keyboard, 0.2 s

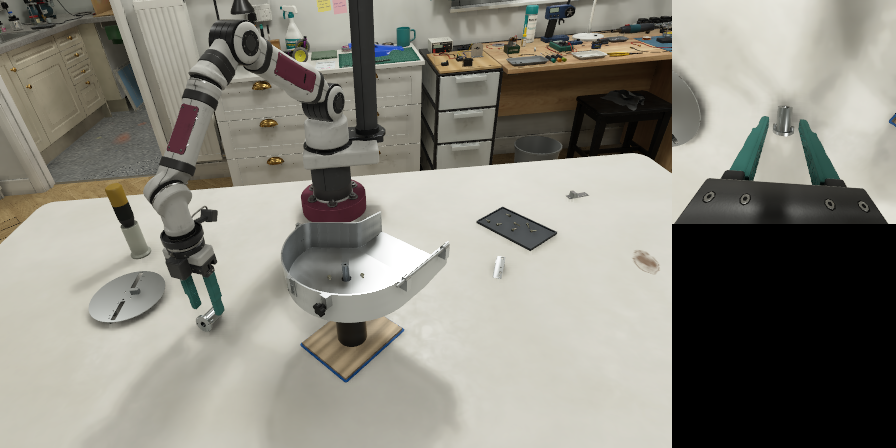R -297 567 604, 0 100 0, 92 0 -39, 44. Camera 613, -5 56 83, 100 9 0

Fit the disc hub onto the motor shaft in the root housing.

> f17
